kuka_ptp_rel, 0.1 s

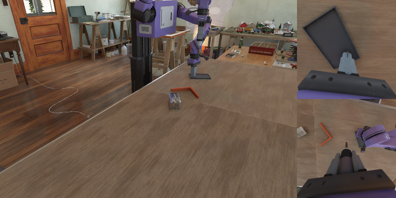R joints 163 -3 6 109 19 -63 2, 471 -197 308, 0 0 -100, -36 93 0, 34. L joints 75 -1 74 79 52 85 52, 413 -98 21, 2 0 -100, -14 -99 0, 2. Torso joints 768. Base. Camera 920 -1443 524, -50 74 -45, 83 55 0

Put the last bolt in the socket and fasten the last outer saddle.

R: GRIP(0.8)
L: PTP_REL {A1 0.66, A2 0.74, A3 -0.74, A4 2.90, A5 -3.58, A6 -1.00, A7 4.20}
L: GRIP(0.0)
